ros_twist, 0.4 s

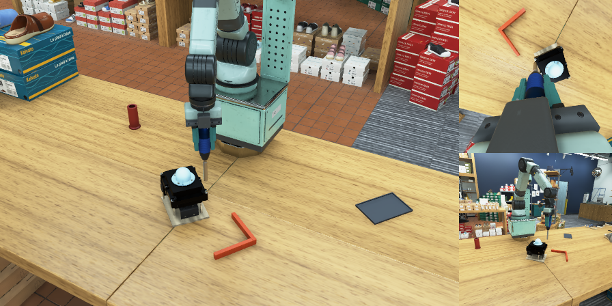R 418 95 268, 0 0 -100, 58 -82 0, 33. Camera 1320 670 973, -72 -40 -57, -48 88 0

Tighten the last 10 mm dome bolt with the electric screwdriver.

twist: {linear: {x: -0.001, y: 0.003, z: -0.079}, angular: {x: 0.00, y: 0.00, z: 0.00}}
gripper: {position: 0.000}
